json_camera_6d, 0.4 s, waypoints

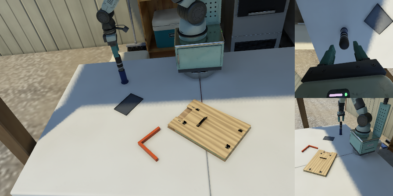R -177 -263 1340, 16 73 67, 9 66 -74, 58. Camera 1654, -16 -73 -67
{"arm": {"position": [-0.177, -0.263, 1.340], "rotation": [0.983, -0.177, -0.044, 0.087, 0.665, -0.742], "gripper": 0.058}}

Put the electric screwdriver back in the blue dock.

{"arm": {"position": [-0.183, -0.283, 1.320], "rotation": [0.983, -0.179, -0.046, 0.086, 0.666, -0.741], "gripper": 0.058}}
